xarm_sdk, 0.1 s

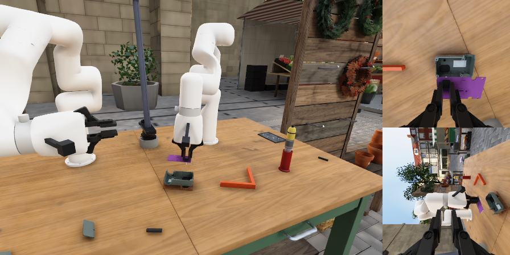R 504 -217 292, 0 100 0, 0 0 -100, 18. L 405 52 131, 0 -4 -100, -47 -88 4, 12. Camera 1054 -230 480, -86 39 -33, 41 91 3
right.set_servo_cartesian([504.1, -217.3, 291.6, -90.0, 0.0, 0.1])
right.set_gripper_position(172)
left.set_servo_cartesian([405.4, 51.7, 130.8, 177.8, -1.1, -28.2])
left.set_gripper_position(114)

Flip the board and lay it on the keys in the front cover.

right.set_servo_cartesian([503.9, -216.7, 291.7, -90.0, 0.1, 0.1])
left.set_servo_cartesian([404.4, 51.8, 126.1, 180.1, 0.1, -28.3])
left.set_gripper_position(68)
